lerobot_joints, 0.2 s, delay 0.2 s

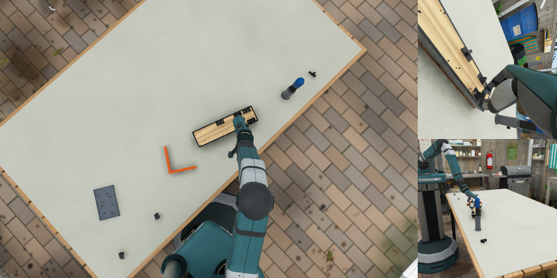R joints -38 54 105 -21 -39, 525 358 87, 38 -18 -91, 37 93 -3, 7, tips 16 29 124, 17 57 126, 6 45 63. Torso joints 710. Base. Camera 258 330 1386, 8 7 -99, 71 -70 1
{"j1.pos": -38.5, "j2.pos": 53.8, "j3.pos": 105.3, "j4.pos": -21.0, "j5.pos": -38.6, "grip.pos": 7, "thumb_x.pos": 16.1, "thumb_y.pos": 29.1, "thumb_z.pos": 123.9, "index_x.pos": 16.6, "index_y.pos": 56.8, "index_z.pos": 125.6, "middle_x.pos": 6.5, "middle_y.pos": 44.8, "middle_z.pos": 62.7, "t1.pos": 710.3, "forward.pos": 0.0, "left.pos": 0.0, "turn_left.pos": 0.0}

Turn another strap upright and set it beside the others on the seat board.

{"j1.pos": -39.1, "j2.pos": 54.8, "j3.pos": 103.0, "j4.pos": -20.0, "j5.pos": -38.6, "grip.pos": 0, "thumb_x.pos": 16.1, "thumb_y.pos": 39.1, "thumb_z.pos": 121.9, "index_x.pos": 18.0, "index_y.pos": 46.7, "index_z.pos": 122.1, "middle_x.pos": 6.4, "middle_y.pos": 44.2, "middle_z.pos": 63.4, "t1.pos": 710.3, "forward.pos": -0.2, "left.pos": 0.0, "turn_left.pos": 0.0}
